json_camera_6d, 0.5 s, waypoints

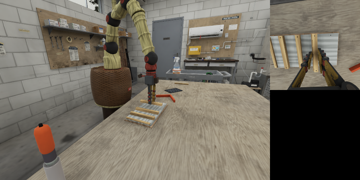R 108 72 830, 3 95 30, 49 -28 82, 21. Base. Camera 1141, -3 -95 -29
{"arm": {"position": [0.108, 0.072, 0.830], "rotation": [-0.869, -0.119, 0.480, 0.493, -0.277, 0.825], "gripper": 0.021}, "base": [0.000, 0.000, 0.000]}

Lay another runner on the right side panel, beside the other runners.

{"arm": {"position": [0.108, 0.082, 0.831], "rotation": [-0.869, -0.117, 0.481, 0.494, -0.272, 0.826], "gripper": 0.016}, "base": [0.000, 0.000, 0.000]}
